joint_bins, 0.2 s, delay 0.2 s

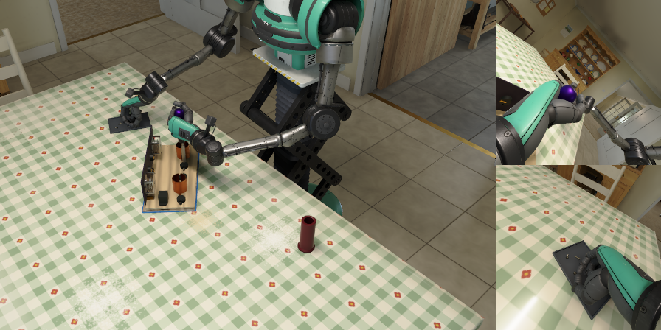R joints 12 23 -22 90 -12 -78 102, 505 -291 -1, 27 13 -96, 31 -95 -4, 0, tips 18 39 106, 19 53 108, 7 43 74, -10 40 66, -21 39 60. L joints 17 19 -28 80 125 -62 -14, 414 -28 198, -50 -86 9, -86 49 -13, 0, tips 36 -64 103, 20 -37 69, 5 -35 69, -9 -31 65, -22 -30 63. Torso joints 318. Base. Camera 989 1219 1069, -43 -64 -63, -83 56 -1

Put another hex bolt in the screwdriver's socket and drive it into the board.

128 128 128 128 128 128 128 0 128 129 128 128 128 128 128 128 128 128 128 128 128 128 128 128 128 128 128 128 128 128 0 128 128 128 128 128 128 128 128 128 128 128 128 128 128 128 128 128 128 128
